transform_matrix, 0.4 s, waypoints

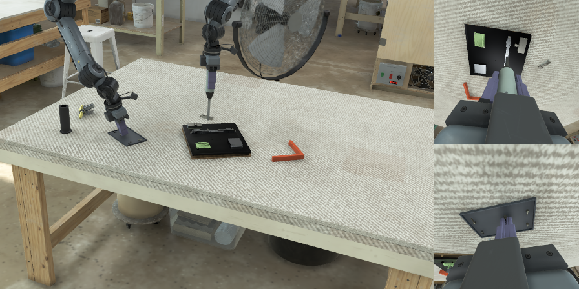R 119 -246 783, 8 28 -96, -97 25 0, 2. L 376 -15 996, 1 0 -100, -71 70 -1, 35. Base. Camera 1470 -1508 1663, -51 73 -45, 80 60 6
right matrix: -0.241 -0.968 0.076 0.119 -0.926 0.252 0.282 -0.246 -0.292 -0.002 -0.956 0.783; gripper: 0.002
left matrix: -0.703 -0.711 0.007 0.376 -0.711 0.703 -0.002 -0.015 -0.003 -0.006 -1.000 0.996; gripper: 0.035
base: 0.000 0.000 0.000

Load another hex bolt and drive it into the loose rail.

right matrix: -0.078 -0.988 0.134 0.143 -0.965 0.109 0.240 -0.230 -0.251 -0.110 -0.962 0.813; gripper: 0.000
left matrix: -0.703 -0.711 0.007 0.376 -0.711 0.703 -0.002 -0.016 -0.003 -0.006 -1.000 0.997; gripper: 0.000
